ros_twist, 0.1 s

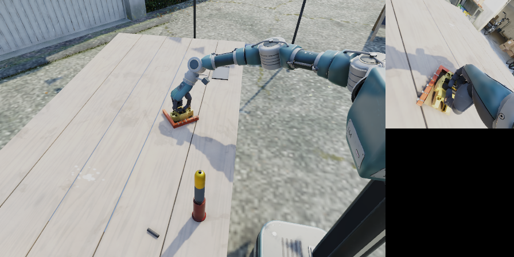R 659 -349 800, -8 4 -100, 76 65 -3, 0, tips 17 35 106, 19 55 108, 7 44 68, -10 41 61, -21 40 55. Base. Camera 426 527 1538, 15 -71 -69, -98 -20 -1

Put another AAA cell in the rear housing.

twist: {linear: {x: 0.000, y: 0.000, z: 0.000}, angular: {x: 0.00, y: 0.00, z: 0.00}}
gripper: {position: 0.000}
thumb: {thumb_x: 0.000, thumb_y: 0.000, thumb_z: 0.000}
index: {index_x: 0.000, index_y: 0.000, index_z: 0.000}
middle: {middle_x: 0.000, middle_y: 0.000, middle_z: 0.000}
ring: {ring_x: 0.000, ring_y: 0.000, ring_z: 0.000}
little: {little_x: 0.000, little_y: 0.000, little_z: 0.000}
cmd_vel: {linear: {x: 0.000, y: 0.000}, angular: {z: 0.00}}
